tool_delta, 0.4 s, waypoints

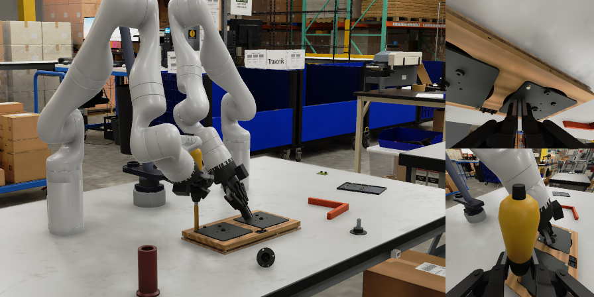R -67 364 1500, 22 48 85, 97 0 -25, 31. L 65 463 1592, 48 87 -13, 27 0 96, 5. Camera 1275, 0 18 98, 100 -1 0

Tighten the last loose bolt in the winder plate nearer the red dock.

R504499497500499501469 L504502507500500501502
